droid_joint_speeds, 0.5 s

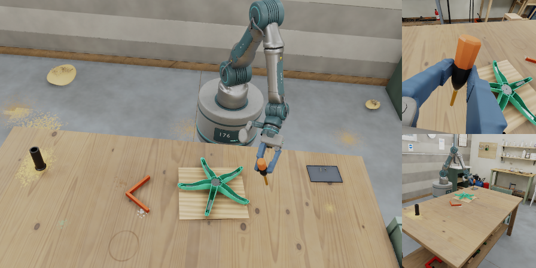R joints -26 18 135 -117 40 -16, 561 101 196, 80 -25 -55, -40 -90 -18, 31. Torso joints 110. Base. Camera 1503 -129 1283, -71 -1 -70, -6 100 6

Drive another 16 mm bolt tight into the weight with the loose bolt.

[-0.02, 0.22, -0.11, 0.25, 0.66, -0.13, 0.76, 0.000, 0.000, 0.000, 0.000]
